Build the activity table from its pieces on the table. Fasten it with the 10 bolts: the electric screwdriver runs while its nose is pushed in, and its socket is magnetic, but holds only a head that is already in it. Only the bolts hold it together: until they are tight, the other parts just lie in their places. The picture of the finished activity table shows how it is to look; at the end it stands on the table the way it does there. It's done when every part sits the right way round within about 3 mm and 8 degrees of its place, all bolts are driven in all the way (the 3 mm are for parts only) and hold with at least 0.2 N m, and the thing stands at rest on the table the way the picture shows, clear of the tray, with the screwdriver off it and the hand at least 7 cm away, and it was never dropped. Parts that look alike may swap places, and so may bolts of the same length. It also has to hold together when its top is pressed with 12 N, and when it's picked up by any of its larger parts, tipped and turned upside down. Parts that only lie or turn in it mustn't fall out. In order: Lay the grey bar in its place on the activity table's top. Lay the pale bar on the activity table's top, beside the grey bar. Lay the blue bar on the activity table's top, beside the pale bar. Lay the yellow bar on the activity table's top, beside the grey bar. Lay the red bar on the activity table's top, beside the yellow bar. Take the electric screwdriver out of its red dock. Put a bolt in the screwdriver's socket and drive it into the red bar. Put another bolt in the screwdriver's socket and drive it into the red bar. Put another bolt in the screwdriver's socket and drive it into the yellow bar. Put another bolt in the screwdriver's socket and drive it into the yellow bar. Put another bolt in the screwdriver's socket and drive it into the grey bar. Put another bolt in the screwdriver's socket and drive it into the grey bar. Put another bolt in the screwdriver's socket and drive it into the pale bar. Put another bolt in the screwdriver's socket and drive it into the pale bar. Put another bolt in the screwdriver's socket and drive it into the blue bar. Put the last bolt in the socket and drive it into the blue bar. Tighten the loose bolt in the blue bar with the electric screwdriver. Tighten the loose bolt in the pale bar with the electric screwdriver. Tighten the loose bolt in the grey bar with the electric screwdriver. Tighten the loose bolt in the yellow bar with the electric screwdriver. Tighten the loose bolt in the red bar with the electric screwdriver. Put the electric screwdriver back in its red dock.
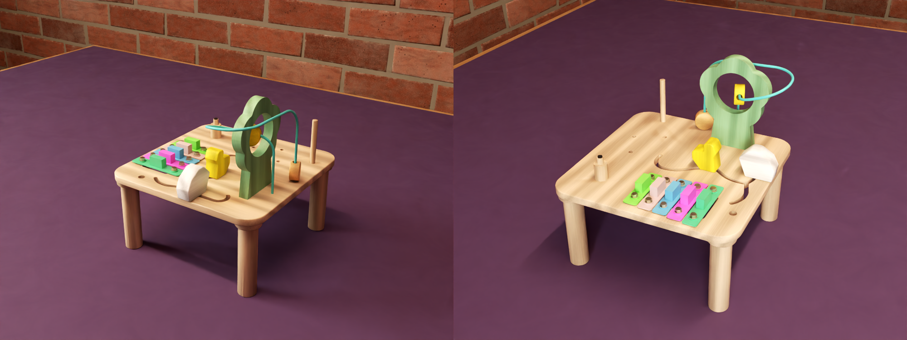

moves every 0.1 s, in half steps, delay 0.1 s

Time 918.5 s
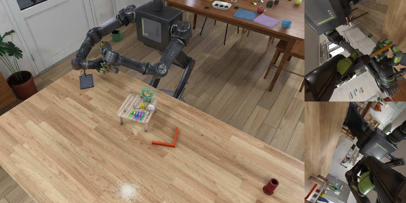C545 R424742560577511438563499578000t518540606i519553608m507544569r490541561l478540555e389723641 L410708566414530541456493411000t565404579i521470572m505472561r489473555l473466564e506720534

hold
hold
hold
hold
hold
R503498501
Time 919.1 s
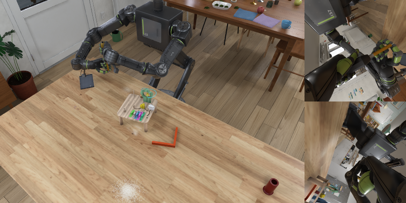C545 R424742560578511438562499578000t518540606i519553608m507544569r490541561l478540555e389723640 L410708566414530541456493411000t565404579i521470572m505472561r489473555l473466564e506720534

hold
hold
hold
hold
hold
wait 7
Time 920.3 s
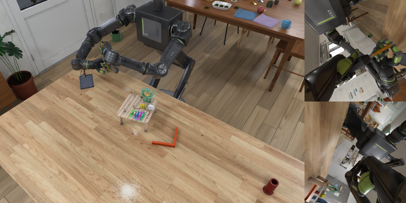C545 R424742560578511438562499578000t518540606i519553608m507544569r490541561l478540555e389723640 L410708566414530541456493411000t565404579i521470572m505472561r489473555l473466564e506720534

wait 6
Ri500499499
Rt500501500i500499500
Rt500498500i500502500
Rt500496500i500504500
Rt500494500i499506500
Rt500496500
Rm500500502r500500502l500500501
Ri500501500l500500502
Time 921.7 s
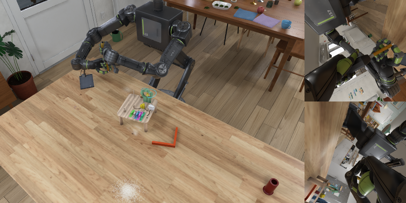C545 R424742560578511438562499578002t518535606i518558608m507544569r490541561l478540555e389723640 L410708566413530540456493411000t565404579i521470572m505472561r489473555l473466564e506720534

R503498501m500499503r500500502
R501500502m499500502r500500502l500500502
R496502506m499500502r500500502
R492504511m500500502r500500502
R487506514m500500502 L506498495499498498500
R480508519r500499501l501499501 L511498474501494497500
